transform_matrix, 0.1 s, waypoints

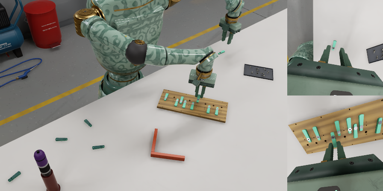R 547 55 816, 0 0 -100, -82 -57 0, 13. L 337 481 838, -1 0 -100, 100 -3 -1, 30. Base. Camera 1151 -735 1704, -58 45 -68, 61 79 1
right matrix: 0.573 -0.820 -0.002 0.547 -0.820 -0.573 -0.001 0.055 0.000 0.003 -1.000 0.816; gripper: 0.013
left matrix: 0.025 1.000 -0.005 0.337 1.000 -0.025 -0.001 0.481 -0.002 -0.005 -1.000 0.838; gripper: 0.030
base: 0.000 0.000 0.000

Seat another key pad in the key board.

right matrix: 0.576 -0.817 -0.005 0.547 -0.817 -0.576 0.003 0.055 -0.005 0.002 -1.000 0.802; gripper: 0.009
left matrix: 0.025 1.000 -0.004 0.336 1.000 -0.025 -0.001 0.481 -0.001 -0.004 -1.000 0.819
base: 0.000 -0.001 0.000
